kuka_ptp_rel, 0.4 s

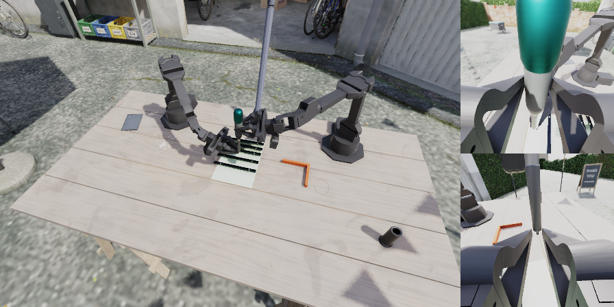R joints 41 18 100 100 38 65, 405 -2 955, 16 95 -28, 99 -17 0, 13. L joints 40 12 83 73 44 99, 407 6 1089, 12 -96 -27, -99 -12 0, 29. Camera 1066 196 1683, -64 -22 -73, -29 96 -3

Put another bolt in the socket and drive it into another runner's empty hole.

R: PTP_REL {A1 -0.20, A2 -0.38, A3 0.75, A4 0.21, A5 0.44, A6 -0.61}
R: GRIP(12.5)
L: GRIP(19.0)
